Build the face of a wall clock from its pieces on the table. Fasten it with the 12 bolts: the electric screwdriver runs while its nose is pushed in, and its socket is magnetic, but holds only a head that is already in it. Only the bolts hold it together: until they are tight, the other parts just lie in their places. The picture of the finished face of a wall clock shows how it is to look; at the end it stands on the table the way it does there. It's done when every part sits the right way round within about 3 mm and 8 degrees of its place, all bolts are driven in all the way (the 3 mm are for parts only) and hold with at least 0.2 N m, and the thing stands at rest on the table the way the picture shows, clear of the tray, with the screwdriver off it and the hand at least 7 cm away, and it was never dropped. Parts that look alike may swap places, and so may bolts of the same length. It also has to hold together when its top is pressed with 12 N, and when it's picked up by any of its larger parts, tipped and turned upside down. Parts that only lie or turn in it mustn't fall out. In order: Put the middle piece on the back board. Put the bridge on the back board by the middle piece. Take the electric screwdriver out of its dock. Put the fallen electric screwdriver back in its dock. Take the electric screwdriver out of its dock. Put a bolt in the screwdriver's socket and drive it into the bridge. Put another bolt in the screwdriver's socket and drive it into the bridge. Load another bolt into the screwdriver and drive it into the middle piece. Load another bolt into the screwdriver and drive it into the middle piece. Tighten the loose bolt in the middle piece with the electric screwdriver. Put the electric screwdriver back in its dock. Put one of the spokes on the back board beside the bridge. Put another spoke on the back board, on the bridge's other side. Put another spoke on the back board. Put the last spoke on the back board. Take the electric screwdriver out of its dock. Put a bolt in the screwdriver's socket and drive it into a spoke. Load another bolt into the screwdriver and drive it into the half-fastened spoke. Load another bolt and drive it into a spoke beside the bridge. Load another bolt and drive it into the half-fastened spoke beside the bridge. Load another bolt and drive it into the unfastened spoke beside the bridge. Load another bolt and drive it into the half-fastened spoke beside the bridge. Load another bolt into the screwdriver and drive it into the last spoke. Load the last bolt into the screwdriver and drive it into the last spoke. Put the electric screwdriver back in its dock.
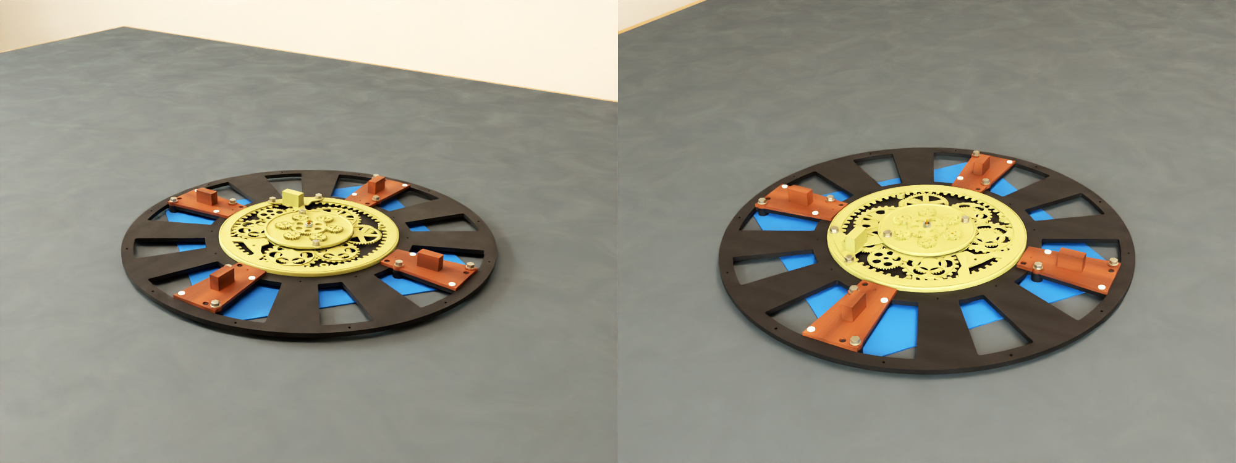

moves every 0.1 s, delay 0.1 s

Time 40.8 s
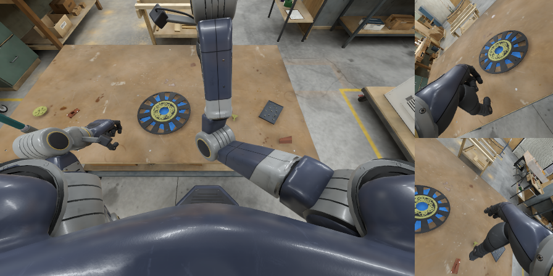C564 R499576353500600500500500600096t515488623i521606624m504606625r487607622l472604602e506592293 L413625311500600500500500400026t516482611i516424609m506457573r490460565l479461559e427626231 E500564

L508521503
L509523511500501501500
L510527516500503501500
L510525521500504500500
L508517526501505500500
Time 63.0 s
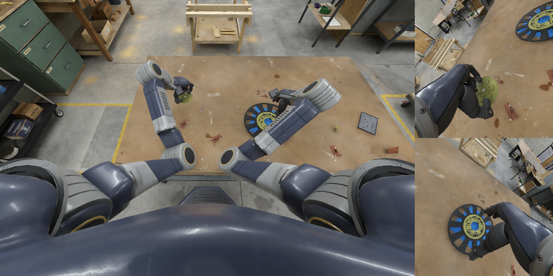C564 R576622345500600500517500598096t515488623i521606624m504606625r487607622l472604602e525615282 L473632371502600501439502421028t516482607i516423608m506456566r490459559l479459553e477613286 E500564

B499446501
B499441500
B500438500
B500436500
B499434500
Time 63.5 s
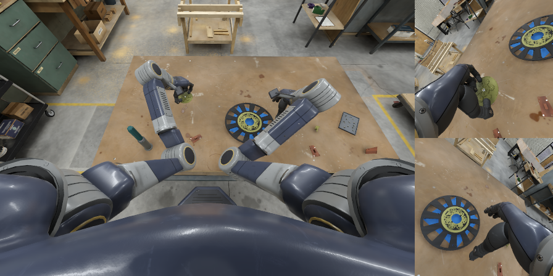C564 R575622345499600500517500598096t515488623i521606624m504606625r487607622l472604602e521615282 L473632371502600502439502421028t516482607i516423608m506456566r490459559l479459553e473613286 E500564

B499432500
B500432500
R500499498 B500433500
B500434501
B499436501
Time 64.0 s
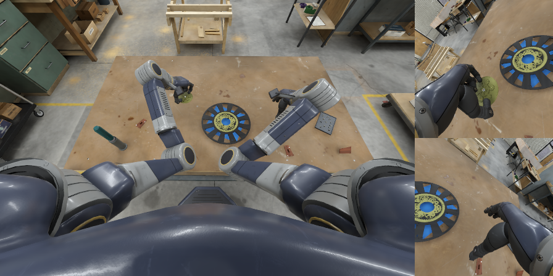C564 R575622345499600500517500598096t515488623i521606624m504606625r487607622l472604602e520615282 L472632371501600501439502421028t516482607i516423608m506456566r490459559l479459553e472613286 E500564

B499439500
B500443500
B500447500
B500451500
B500457500
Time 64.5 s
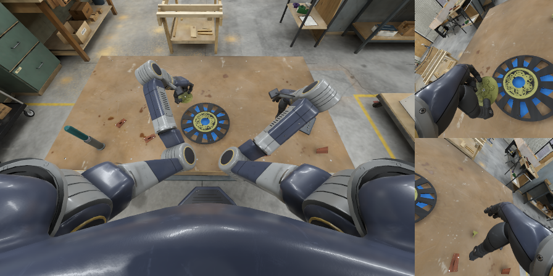C564 R575622345499600500517500598096t515488623i521606624m504606625r487607622l472604602e523615282 L472632371501600501439502421028t516482607i516423608m506456566r490459559l479459553e476613286 E500564

B500464500
B500470500
B500476501
B500484501
B500492500
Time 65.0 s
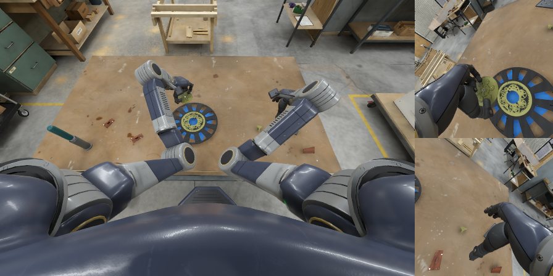C564 R575622345499600500517500598096t515488623i521606624m504606625r487607622l472604602e522615282 L472632371501600501439502421028t516482607i516423608m506456566r490459559l479459553e474613286 E500564

Li500505498
hold
Lt500496499
hold
hold
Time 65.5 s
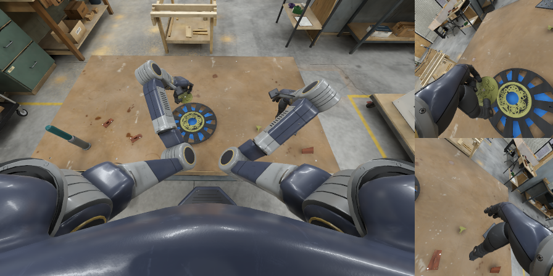C564 R575622345500600500517500598096t515488623i521606624m504606625r487607622l472604602e525615282 L473632371502600501439502421028t516482607i516423608m506456566r490459559l479459553e477613286 E500564

hold
hold
hold
hold
hold
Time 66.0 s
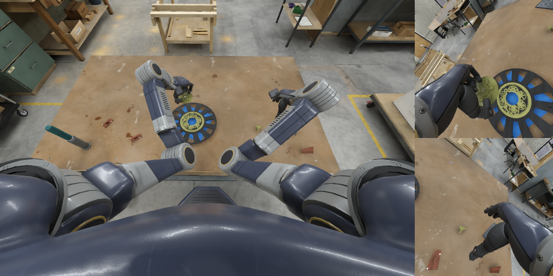C564 R575622345499600500517500598096t515488623i521606624m504606625r487607622l472604602e524615282 L472632371502600501439502421028t516482607i516423608m506456566r490459559l479459553e476613286 E500564

R500500499 L500500499
R500504499 L500504499
R500510499e500510501 L500510499e500510501
R500516499e500518503 L500516499e500518502
R500521499e500523503 L500521499e501523502
R499525499e500526502 L499524499e500526502
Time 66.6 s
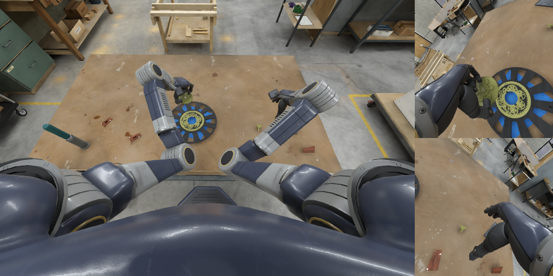C564 R575623345499600500517500598096t515488623i521606624m504606625r487607622l472604602e524615282 L473633371502600501439502421028t516482607i516423608m506456566r490459559l479459553e476613286 E500564

R499529499e499530502 L500529499e500530502
R500532499e500534503 L500532499i501505499e501534503
R500534498e500538506 L500533499e502538504
R499534498e499541509 L499533499e503541506
R499532499e498543512 L499532499e505543508
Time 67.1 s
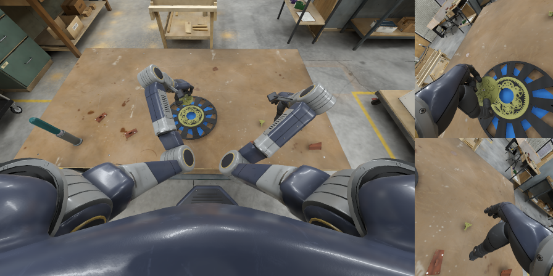C564 R576627345499600499517501598096t515488623i521606624m504606625r487607622l472604602e525617279 L473636371502600501439502421028t516482607i516423608m506456566r490459559l479459553e475614284 E500564

R499530499e498544515 L500530499e506544509
R499526498e497543518 L500526499e507543511
R499521498e497540520 L500521499e508540512
R499516499e497535520 L500515499e509535513
R499510499e497528520 L500509499e509528513
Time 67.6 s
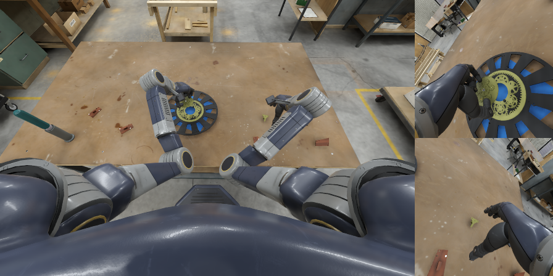C564 R575630345499600499517501599096t515488623i521606624m504606625r487607622l472604602e525618277 L473640371502600501439502421028t516482607i516423608m506456566r490459559l479459553e474615283 E500564

Re497520518 Lt499496499e507520511
Re498512514 Le505512509
hold
hold
hold
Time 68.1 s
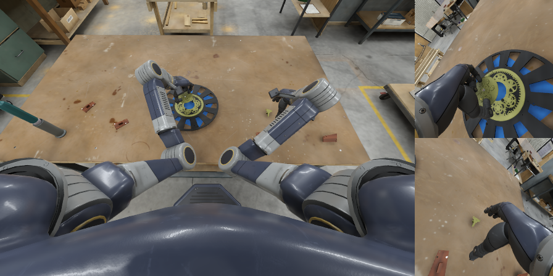C564 R575622345499600500517500598096t515488623i521606624m504606625r487607622l472604602e524615282 L473632371502600501439502421028t516482607i516423608m506456566r490459559l479459553e476612286 E500564

hold
L500506498
L500513498t500496499
L500518498
L500519498
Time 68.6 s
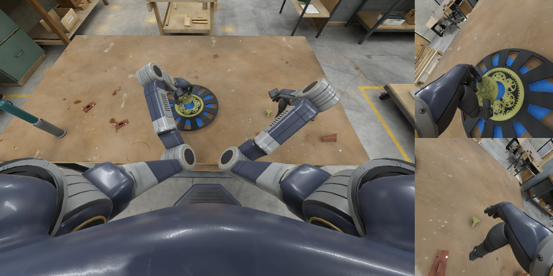C564 R575622345499600500517500598096t515488623i521606624m504606625r487607622l472604602e524615282 L473635371502600501439502421028t516482607i516423608m506456566r490459559l479459553e476614285 E500564

L500516499
L500512499
L500507499
hold
hold
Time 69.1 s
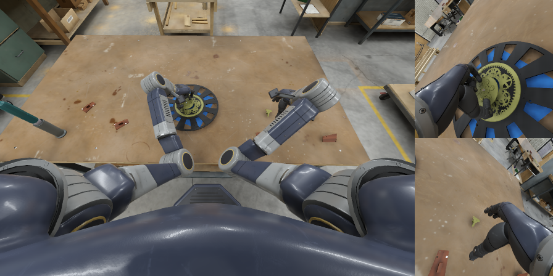C564 R575622345499600500517500598096t515488623i521606624m504606625r487607622l472604602e524615282 L473642371502600501439502421028t516482607i516423608m506456566r490459559l479459553e474616282 E500564

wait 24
L501500499
L503500500
L506501500
L508502500
L507503499500499501500
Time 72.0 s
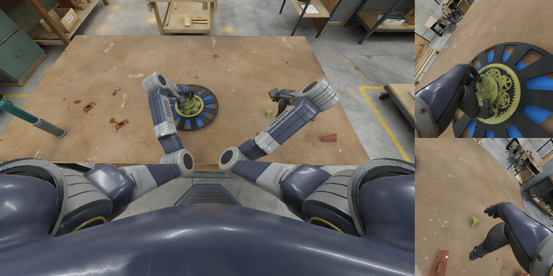C564 R575622345499600500517500598096t515488623i521606624m504606625r487607622l472604602e524615282 L474643371502600501439502421028t516482607i516423608m506456566r490459559l479459553e475616282 E500564

L504504499
L502504499501500500500t501496499
L500504499
hold
L500501499
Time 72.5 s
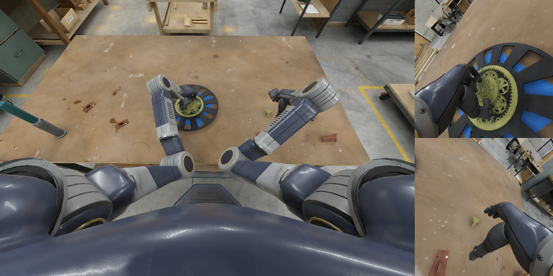C564 R575622345499600500517500598096t515488623i521606624m504606625r487607622l472604602e524615282 L476645371501600502440502420028t517482607i516423608m506456566r490459559l479459553e475617280 E500564

hold
hold
hold
hold
hold
Lt499496499
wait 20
L500501500498500501500
L500501500496500503500
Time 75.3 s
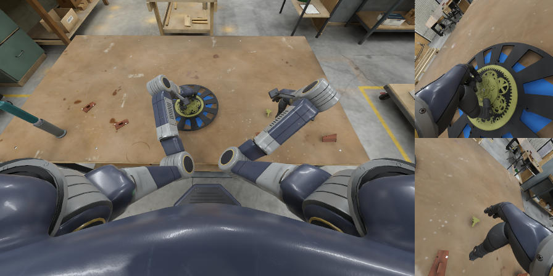C564 R575622345499600500517500598096t515488623i521606624m504606625r487607622l472604602e524615282 L476645371501600502440502420028t516482607i516423608m506456566r490459559l479459553e475617281 E500564

L500501500496500503500t500498500i500502500
L499501498497500502500t500500499i500500501
Lt500501500i500498501
Lt500502500
L498501498500500500500i500498501
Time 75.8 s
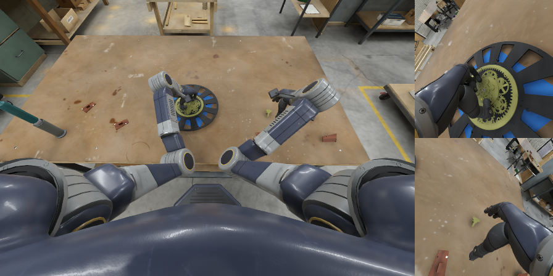C564 R575622345499600500517500598096t515488623i521606624m504606625r487607622l472604602e524615282 L476645371498600497440496420028t516482607i516423608m506456566r490459559l479459553e475615283 E500564

L499500498501500499500
L499499498502500499500i499498501
L499496498504500498500
L499495499504500498500
L499497499i500500499m500500503r500500502l500500502
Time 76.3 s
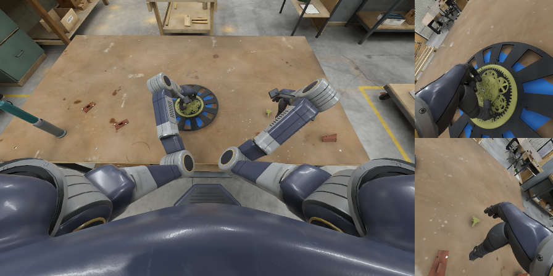C564 R575622345499600500517500598096t515488623i521606624m504606625r487607622l472604602e524615282 L476644371499600501440500420031t517484607i516421609m506456566r490459559l479459553e475617281 E500564

Lt499500500i500501499m500501505l500500503
Lm500500505
Lm500500504r500500502
Lm500500503l500500502
Lr500500502
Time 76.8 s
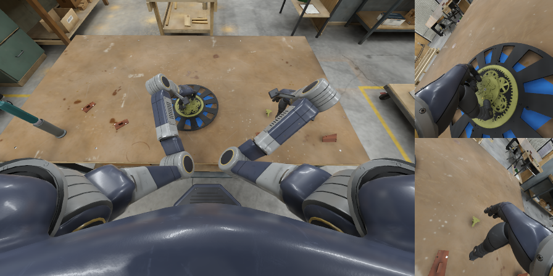C564 R575622345499600500517500598096t515488623i521606624m504606625r487607622l472604602e524615282 L476644371500600502440502420031t516484607i516421608m506456572r490459562l478459556e475617280 E500564

Lr500500502
Ll500501501
Lr500501503l501502502
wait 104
Ri498500500m500487500r500495501
Ri496500500m500461491r500472499l501485506
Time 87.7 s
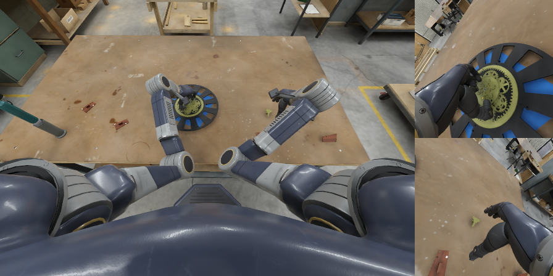C564 R575622345499600500517500598096t515488623i521606624m504603625r487605622l472604602e524615282 L476644371500600502440502420031t516484607i516421608m506456574r490460566l479461560e475617280 E500564

Ri495500500m501445468r501441477l505454502
Rm502456454r502443452l507438477
Ri498500500m502480462r504469449l505456453
Rm501495481l502485461
Rl501500480
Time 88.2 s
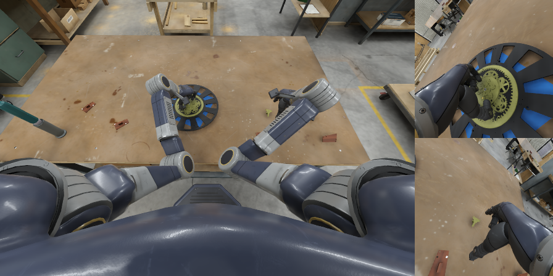C564 R575622345499600500517500598071t515488623i516605624m506544577r490540572l478538571e524615282 L476644371500600502440502420031t516484607i516421608m506456574r490460566l479461560e475617280 E500564

Rr500501497
Rl501500498
R500499499500499500500t500508502i500492502l500500499 L500494499500500499500
R500499500499497500500t500512502i500489502 L500485499e506494507
R500498502499495499500t500511501i500487501 L501479500
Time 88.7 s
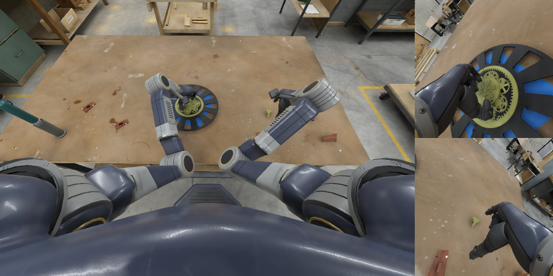C564 R575622345499600500516501599065t515492624i515600625m506544575r490540566l479539560e524615282 L476642371501600502440502420031t516484607i516421608m506456574r490460566l479461560e475617281 E500564

R500497504498492499500t500510500i500489500 L501478500
R500496505497489499500t500509499i500490499 L500482500
R500496506497487498500t500510500i500489500 L500491500
R500496507497487498500t500511500i500488500
R499496507497487498500t500511500i500488500
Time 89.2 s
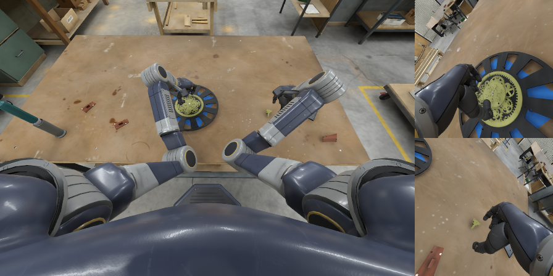C564 R576621348503600495498505600038t515509625i515581625m506544575r490541566l479539560e527612288 L476634371501600502440502420031t516484607i516421608m506456574r490460566l479461560e477614284 E500564

R499497507496484498500t500509500i500488500
R499498509495480497500t500509500i500488500
R500499511494477497500t500509500i500495500
R500499511494476497500t500510500i500496500e514486518
R500499511494476497500t500509498i501489497m500500499r500500499l500500499
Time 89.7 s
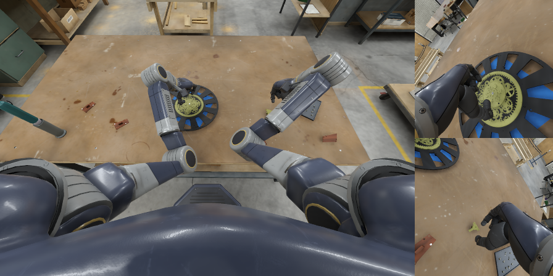C564 R576620353511599487463516592015t515524625i516566626m506543575r490541566l479539560e534608297 L476634371501600502440502420031t516484607i516421608m506456574r490460566l479461560e477614284 E500564

R499501510494476497500t502521493i504475491m500500497r500500497l501500497
R499505510494477497500t503528488i505471486m500500497
R499508511494477497500t502517493i502485493m500500497r500500497l501501497
R499514511495477497500t499491503i497515505m500500502r500500502l500500502
R499519510495478497500m500500503r500500502l500500502
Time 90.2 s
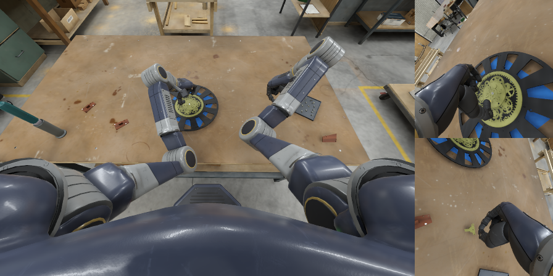C564 R576623359524596483428529564000t516539621i521549621m506544571r490540562l479540557e541603304 L476634371501600502440502420031t516484607i516421608m506456574r490460566l479461560e477614284 E500564

R499519508496482498500
R499513505497488499500r500500502l500500501
R499506502499494499500t500499501
hold
R499500499
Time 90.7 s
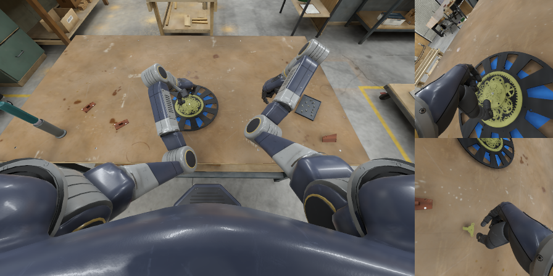C564 R576630363531594484416534543008t515530624i516563625m506544574r490540566l479539560e546602305 L476634371501600502440502420031t516484607i516421608m506456574r490460566l479461560e477614284 E500564

hold
hold
hold
hold
R500499499
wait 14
R499500499
R498504498
R497509496500499500500
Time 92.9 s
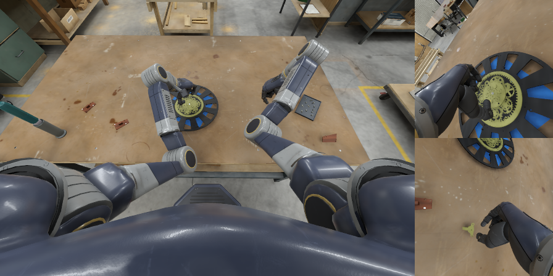C564 R576631363531594484416534543008t515530625i516563625m506544574r490540566l479539560e546602305 L476634371501600502440502420031t516484607i516421608m506456574r490460566l479461560e477614284 E500564

R495515493
R495518492e494509492
R497515495
R498510498
R499506499
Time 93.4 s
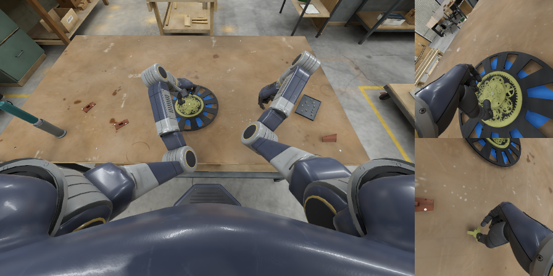C564 R574639360531594485416534542008t515530625i516563625m506544574r490540566l479539560e544606301 L476634371501600502440502420031t516484607i516421608m506456574r490460566l479461560e477614284 E500564

R501503498t500503500i500499500
R503501497t500507498i500495498m500500498r500500498l500500499
R505500497t501508498i501494498m500500497r500500497l501500497
R505500496t501506498i501495499m500500497r500500497
R504500496i500498500m500500497r500500497l501500497
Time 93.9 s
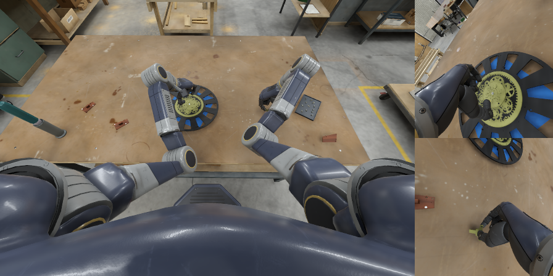C564 R576640360531594485416534542000t516537623i516558624m506544572r490540564l479539558e544607301 L476634371501600502440502420031t516484607i516421608m506456574r490460566l479461560e477614284 E500564

R503498497i500499500m500500497r500500497
R503497498m500500497r500500497l500500498
R503496498i500499500m500500497r500501497l500501498
R503496498t500501500m500500497
R501497498i500499500m500500497l500501498
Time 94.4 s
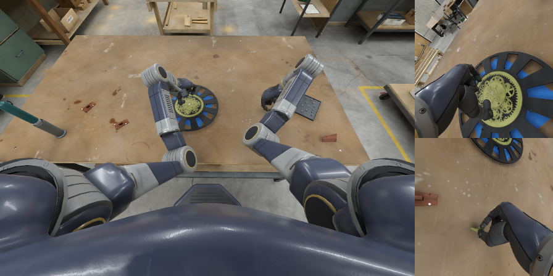C564 R578639358531594485416534542000t516539622i517555624m506544567r491541559l479540554e545607301 L476634371501600502440502420031t516484607i516421608m506456574r490460566l479461560e477614284 E500564

R501498498501500502500m500501498r499501498
R503498497504500508500t500501500i500499500l500501499
R505498496507500513500
R506498496507500515500r500501500
R507498496507500515500t500502500i500499500
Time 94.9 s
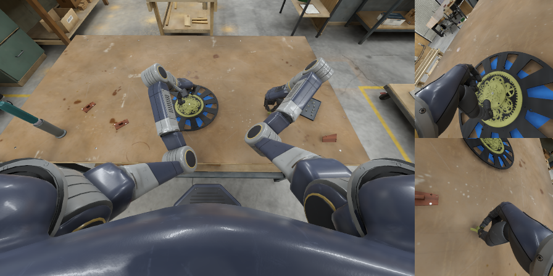C564 R579639358518598491412520544000t516540622i517555624m506545565r490542557l478541552e547607301 L476634371501600502440502420031t516484607i516421608m506456574r490460566l479461560e477614284 E500564

R507498496508500514500
R506499496508500514500i500498499
R506500495507500515500i500497499
R507500496507500515500
R506501496507500514500e522508491
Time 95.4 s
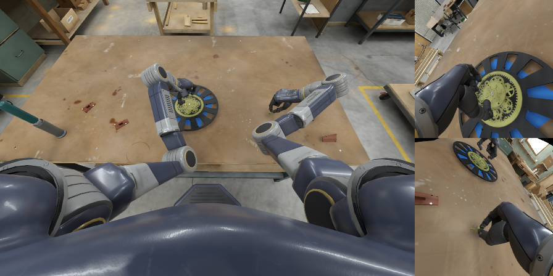C564 R582638356490599505411488544000t516541623i516554624m506545565r490542558l478541552e553606302 L476634371501600502440502420031t516484607i516421608m506456574r490460566l479461560e477614284 E500564

R505502495507500514500t499502500e527514484
R506503495507500515500e524511485
R506502496508500515500e521507489
R505503496508500515500t500503499e519505491
R504503497506500512500t500502500i500498500
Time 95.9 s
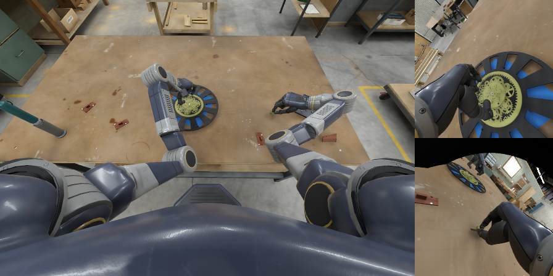C564 R584639355463591519418458540000t516541623i516554624m506545565r490542558l478541552e565610296 L476634371501600502440502420031t516484607i516421608m506456574r490460566l479461560e477614284 E500564

R501503498503500506500t500501500i500499500
R499503500t500498500i500501500
R497503500500500500500t500497500i500503500
R497502500t500500499i500500499
R497502500t500497500i500502500m500500501r500500501l500500501
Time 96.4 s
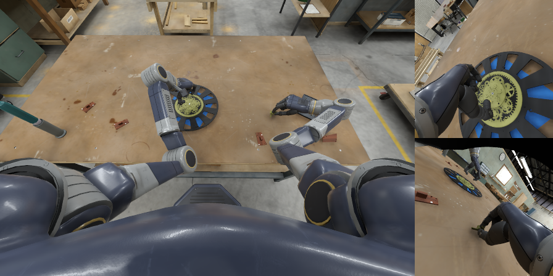C564 R585641355455587522422450538000t515539623i516556624m506545565r490542558l478541552e568611295 L476634371501600502440502420031t516484607i516421608m506456574r490460566l479461560e477614284 E500564

Rt500491501i499508501m500500502r500498503l500499503
R500500498499500498500t500484501i499517501m500497505r500498504l500499504
R502500498498500497500t500491501i499512501m500498505l500500503
R502499498498500497500t499491500i499509500m500500502r500499503l500500502
R502498497499500497500t500494500m500501504r500500502l500500502
